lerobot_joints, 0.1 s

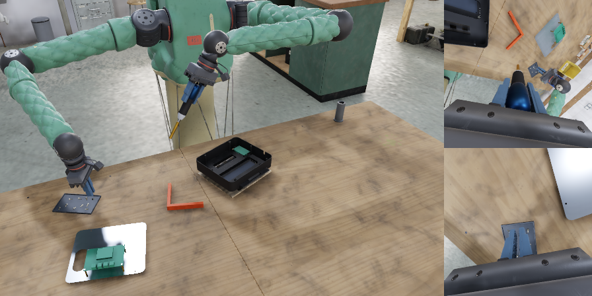R joints 55 83 -71 103 -91 75 -47, 625 -630 78, -3 10 -99, 90 -42 -7, 7. L joints 97 19 -89 111 -85 59 112, 622 -233 355, 0 -52 -85, 33 -80 49, 34. Torso joints 675. Camera 1693 -548 913, -76 31 -57, 39 92 -2
{"right_j1.pos": 55.4, "right_j2.pos": 83.4, "right_j3.pos": -71.0, "right_j4.pos": 103.1, "right_j5.pos": -91.4, "right_j6.pos": 75.3, "right_j7.pos": -46.6, "right_grip.pos": 7, "left_j1.pos": 96.6, "left_j2.pos": 18.8, "left_j3.pos": -88.8, "left_j4.pos": 110.5, "left_j5.pos": -84.5, "left_j6.pos": 59.2, "left_j7.pos": 111.7, "left_grip.pos": 31, "t1.pos": 674.8}

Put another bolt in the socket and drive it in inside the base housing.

{"right_j1.pos": 57.5, "right_j2.pos": 83.9, "right_j3.pos": -75.8, "right_j4.pos": 101.7, "right_j5.pos": -96.5, "right_j6.pos": 72.3, "right_j7.pos": -43.3, "right_grip.pos": 8, "left_j1.pos": 96.5, "left_j2.pos": 18.9, "left_j3.pos": -88.6, "left_j4.pos": 110.6, "left_j5.pos": -84.5, "left_j6.pos": 58.9, "left_j7.pos": 111.9, "left_grip.pos": 0, "t1.pos": 674.7}
